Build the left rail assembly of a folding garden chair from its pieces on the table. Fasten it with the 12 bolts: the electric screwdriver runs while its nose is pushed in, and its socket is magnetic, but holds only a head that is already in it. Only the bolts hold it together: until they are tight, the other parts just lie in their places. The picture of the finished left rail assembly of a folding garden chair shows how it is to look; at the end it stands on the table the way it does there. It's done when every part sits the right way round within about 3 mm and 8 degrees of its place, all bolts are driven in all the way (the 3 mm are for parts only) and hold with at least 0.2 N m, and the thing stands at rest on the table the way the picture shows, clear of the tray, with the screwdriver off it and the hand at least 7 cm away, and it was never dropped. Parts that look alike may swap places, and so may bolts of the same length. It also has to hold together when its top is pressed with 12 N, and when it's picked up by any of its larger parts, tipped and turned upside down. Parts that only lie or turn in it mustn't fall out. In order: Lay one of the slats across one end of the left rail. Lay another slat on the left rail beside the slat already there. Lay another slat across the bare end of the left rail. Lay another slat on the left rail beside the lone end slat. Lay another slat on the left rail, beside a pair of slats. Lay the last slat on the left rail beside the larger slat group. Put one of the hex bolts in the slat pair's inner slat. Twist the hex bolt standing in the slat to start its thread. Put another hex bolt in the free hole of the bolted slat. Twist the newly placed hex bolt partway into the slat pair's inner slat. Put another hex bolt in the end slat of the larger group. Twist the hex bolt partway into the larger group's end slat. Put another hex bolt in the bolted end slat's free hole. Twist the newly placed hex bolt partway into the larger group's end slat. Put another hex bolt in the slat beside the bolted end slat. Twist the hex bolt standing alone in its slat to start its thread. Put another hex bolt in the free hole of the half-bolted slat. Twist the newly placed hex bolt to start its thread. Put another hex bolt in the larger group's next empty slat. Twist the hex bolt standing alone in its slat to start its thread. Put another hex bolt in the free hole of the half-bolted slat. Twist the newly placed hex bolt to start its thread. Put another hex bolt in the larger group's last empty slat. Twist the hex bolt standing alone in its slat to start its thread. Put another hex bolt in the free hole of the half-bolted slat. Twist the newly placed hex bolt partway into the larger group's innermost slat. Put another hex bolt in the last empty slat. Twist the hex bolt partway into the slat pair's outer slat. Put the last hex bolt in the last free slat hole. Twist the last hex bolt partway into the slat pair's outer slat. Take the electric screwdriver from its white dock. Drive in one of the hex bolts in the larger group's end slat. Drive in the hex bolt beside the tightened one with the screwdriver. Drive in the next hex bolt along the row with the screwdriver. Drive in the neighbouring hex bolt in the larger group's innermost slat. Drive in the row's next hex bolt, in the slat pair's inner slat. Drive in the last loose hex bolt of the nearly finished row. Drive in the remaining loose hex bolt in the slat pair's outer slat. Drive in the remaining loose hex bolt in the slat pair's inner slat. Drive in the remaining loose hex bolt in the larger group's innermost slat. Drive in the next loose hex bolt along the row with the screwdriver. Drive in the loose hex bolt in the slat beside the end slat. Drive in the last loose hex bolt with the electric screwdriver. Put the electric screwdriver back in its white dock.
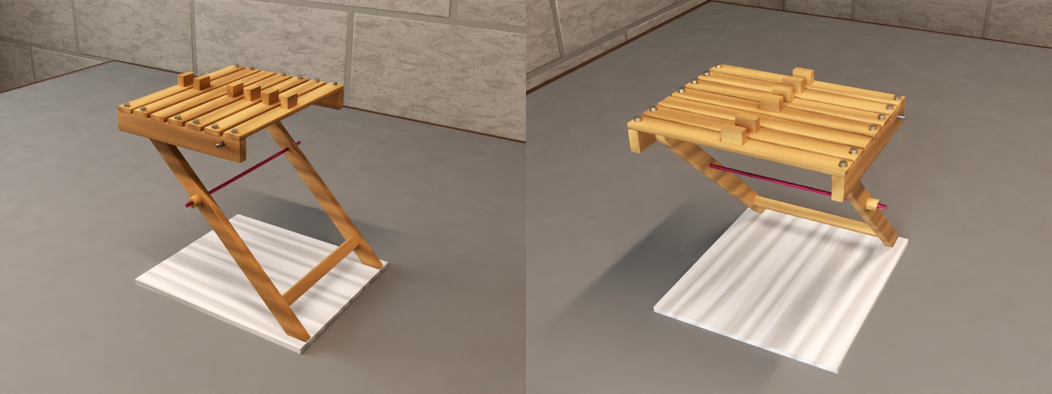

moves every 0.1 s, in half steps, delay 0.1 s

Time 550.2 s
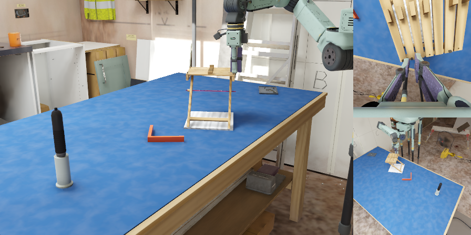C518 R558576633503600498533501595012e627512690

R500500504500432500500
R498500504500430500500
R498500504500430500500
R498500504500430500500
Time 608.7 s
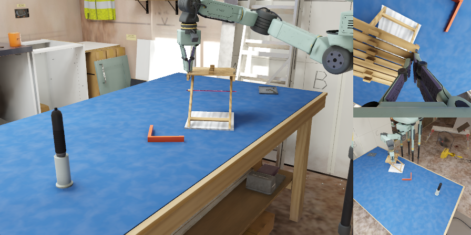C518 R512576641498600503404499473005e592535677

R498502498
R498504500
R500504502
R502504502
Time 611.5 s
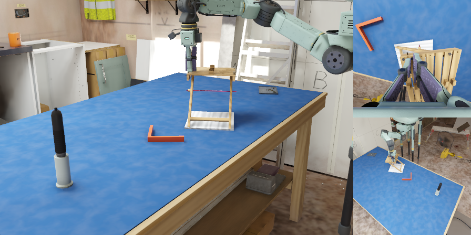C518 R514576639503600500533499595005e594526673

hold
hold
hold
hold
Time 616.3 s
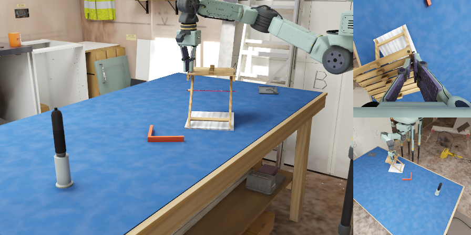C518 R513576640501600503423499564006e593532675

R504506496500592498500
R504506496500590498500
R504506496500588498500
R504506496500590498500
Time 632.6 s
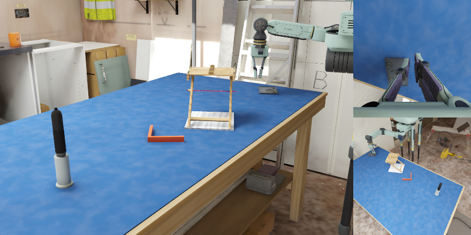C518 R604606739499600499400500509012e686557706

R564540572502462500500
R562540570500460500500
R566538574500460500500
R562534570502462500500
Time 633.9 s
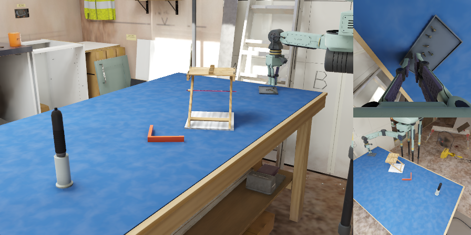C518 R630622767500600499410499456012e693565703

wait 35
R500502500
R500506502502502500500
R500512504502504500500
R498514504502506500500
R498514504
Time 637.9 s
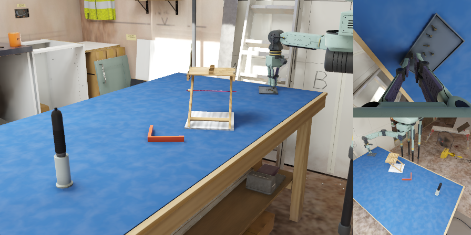C518 R630624768500600500410500457012e693566703

R498514502
R498510500
R496506498
hold
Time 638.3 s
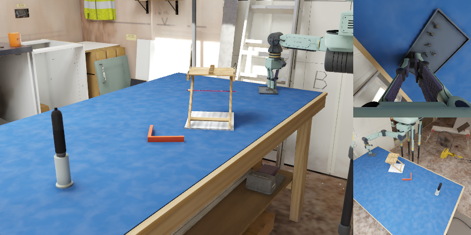C518 R630626768500600500409500459012e692567703

R498502498
hold
R500502500
R502504500
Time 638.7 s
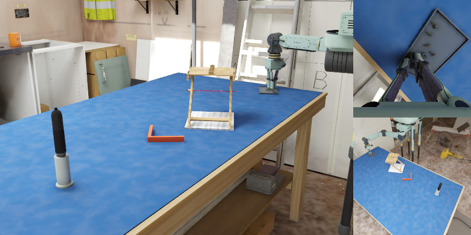C518 R629627768500600500409500459012e692567703

R502506500
R502506500
R500506500
hold
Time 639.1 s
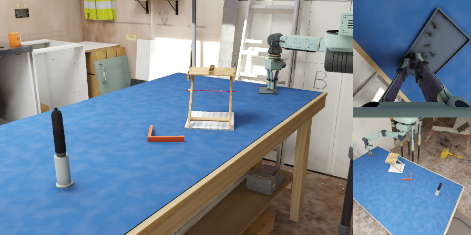C518 R629627768500600500409500459012e693568703

hold
R500504500500500498494
R500504500500500498494
R500504500500500500494
R502502502
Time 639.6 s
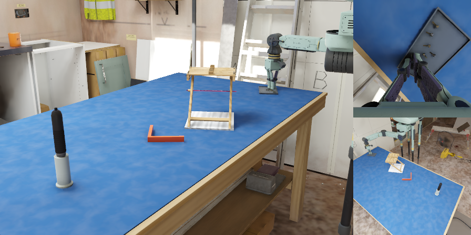C518 R629628768500600500409500459007e692568703

hold
hold
hold
R500504500
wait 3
Re500460500
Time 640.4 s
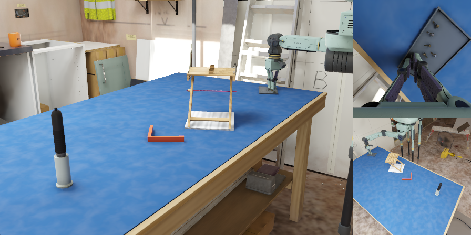C518 R629628768500600500409500459006e692568703

hold
hold
R500500500
hold
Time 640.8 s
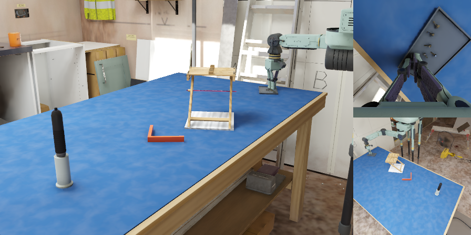C518 R629628768500600500409500459006e692562703

hold
R498496498
R498492498
R500484498500502500500
R498476496500504500500
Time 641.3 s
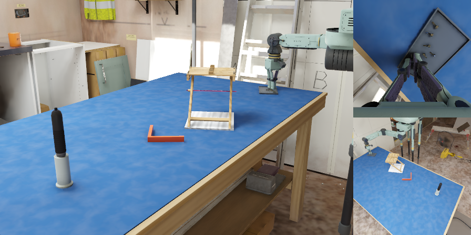C518 R629627768500600500409500459006e692562703

R490470482500510500500
R480464466500518500500
R466458446500528500500
R456454432500534500500
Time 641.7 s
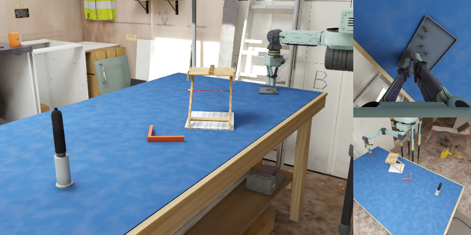C518 R626620763500600501405500468006e694557702

R450454422498540500500
R450454422498542500500
R446454424498542502500
R446454424498540500500
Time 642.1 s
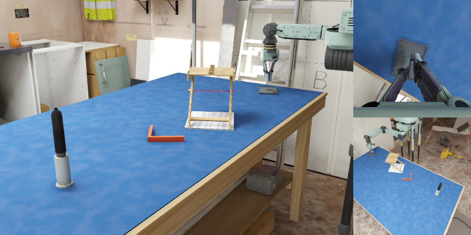C518 R617611749500600501400501493006e694553702

R444452420498542500500
R446452418498542500500
R442454416498542502500
R440456418498542500500
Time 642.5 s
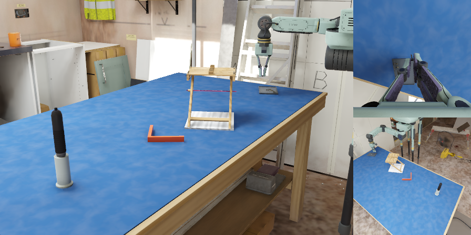C518 R606601732501600500403500524006e690545702

R440454416498544500500
R444454416498542500500
R446450418500542502500
R450450422500542500500
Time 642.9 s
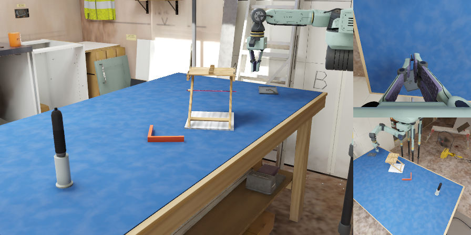C518 R592590713501600500417500555006e680534703

R450452422498542500500e452472502
R450456422498542500500e446488506
R448458420498542502500e442484504
R448460420498542500500e436488504
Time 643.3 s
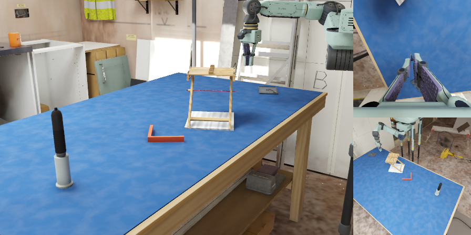C518 R583581698501600500434500576006e672530703

R446460418500544500500e430482498
R444466420500544500500e426486496
R444472418500544500500e424488494
R442480414498544502500e416496494
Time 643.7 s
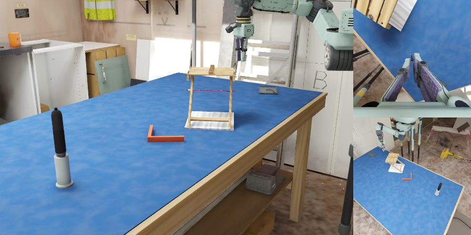C518 R571573681501600500461500592006e657526703

R440488414498544502500e414496488
R438492412500546500500e408500484
R446496422500542500500e416504482
R454498430500536502500
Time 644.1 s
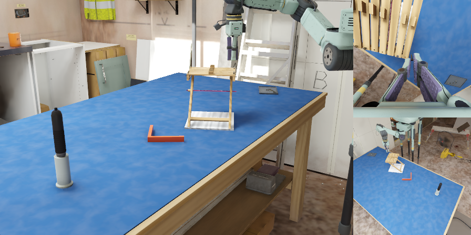C518 R557570661501600500497500600006e634525699

R470500452500526502500
R482500468498516502500
R492500488498508500500
hold
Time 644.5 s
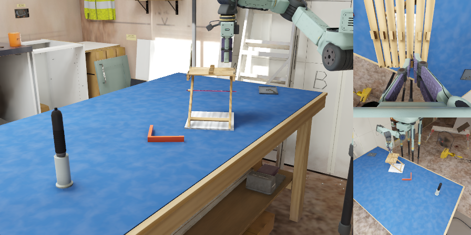C518 R551569651500600500514500599006e628523696

R500500500
hold
hold
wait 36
R500504500500502500500e498512504
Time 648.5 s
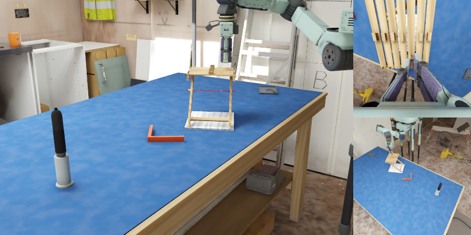C518 R551569651501600500514500599006e628523696

R502506502500504500500e496520508
R502512506500510500500e498524510
R502516508500514500500e500522512
R502520508500514500500
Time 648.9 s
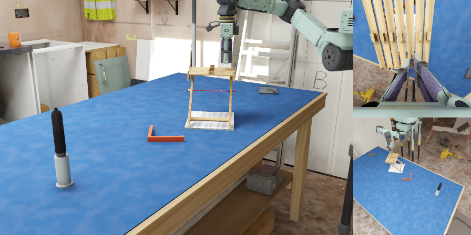C518 R551571652500600499519500598006e627527698

R500518506502512500500
R502516502
R502512500500502500500
R502508500
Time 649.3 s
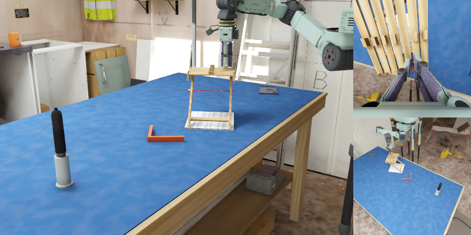C518 R551575653501600500526500597006e628528699

R500504500
hold
R498500500500500500506
hold
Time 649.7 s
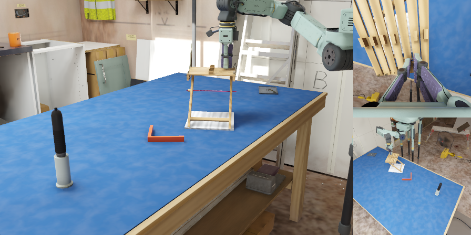C518 R551576653500600500526500597006e627528699

R500500500
hold
hold
hold
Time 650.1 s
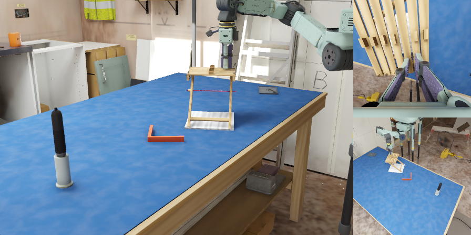C518 R551576653501600500526500597013e627528699

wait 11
R500496500
R500494500500498500500
R500490500500492500500
R500490500500478500500
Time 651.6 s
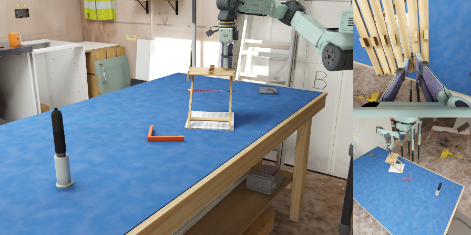C518 R551575653500600500525500597013e627528699

R500492500500464500500
R498498502500444500500
R496500506500430500500
R496502506500420500500
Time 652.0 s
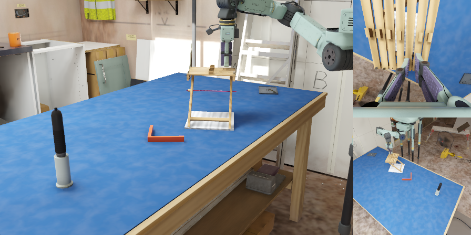C518 R551574653500600500500500600013e626530699

R496502506502416500500
R496502506502416500500e496504500
R496502506500416500500
R498500506500416500500e500498500
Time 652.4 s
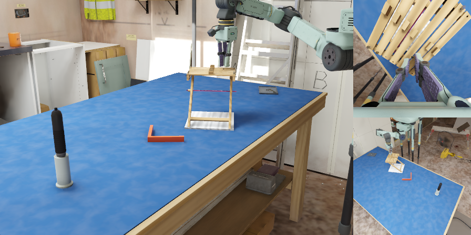C518 R550574654500600500443500582013e624535700

R498502506500418498500e504490498
R498500504502426500500
R498502502500438500500
R498502502500456500500
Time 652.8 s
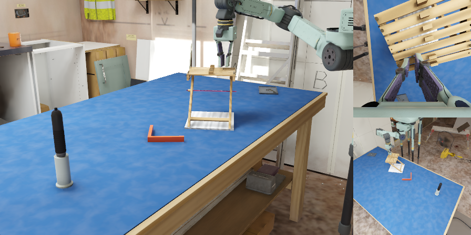C518 R550574655500600501405500532013e624535700

R498500502500472500500
hold
hold
hold
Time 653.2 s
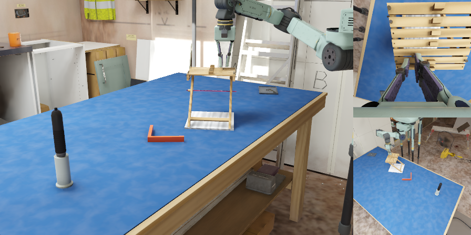C518 R549574656500600501401500515013e624537701

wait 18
R500502500500498500500
R498504500
R498508500
R498510500
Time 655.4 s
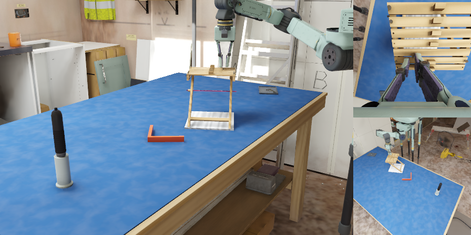C518 R549575656500600501401500514013e624537701

R498510500
R498508500
R500508500
R500506500
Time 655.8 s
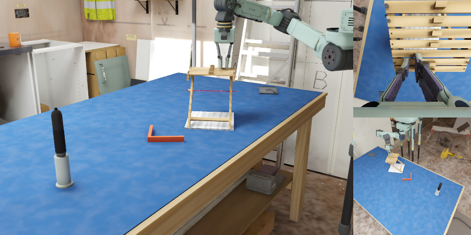C518 R549577656500600501401500514013e623538701

hold
hold
hold
hold
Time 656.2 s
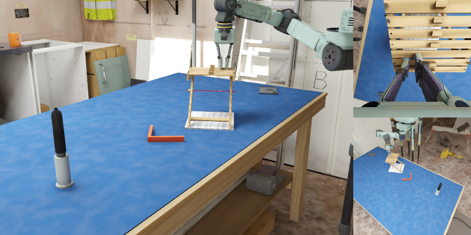C518 R549577656500600500401500514013e624538701

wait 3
Re502494498
hold
R500504500502500498488
hold
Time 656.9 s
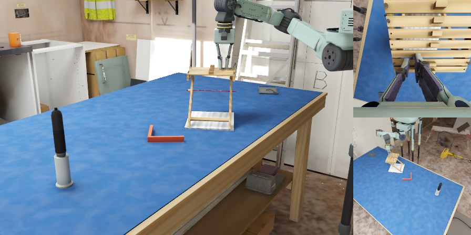C518 R549577656500600500401500514013e624537701

hold
hold
hold
hold
